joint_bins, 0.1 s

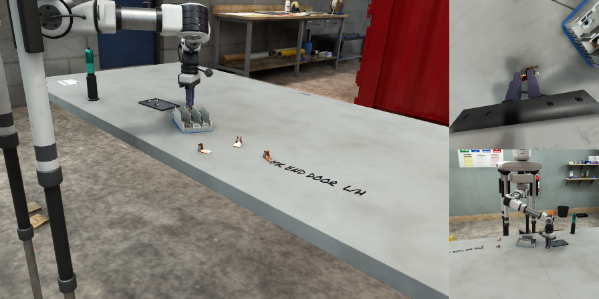R joints 36 91 -108 93 -90 72 117, 765 81 784, 0 -1 -100, -86 -50 0, 14. Torso joints 647. Base. Camera -193 -1081 1210, 65 65 -38, 72 -69 4

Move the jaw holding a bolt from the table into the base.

128 128 128 127 128 128 127 0 128 128 128 128
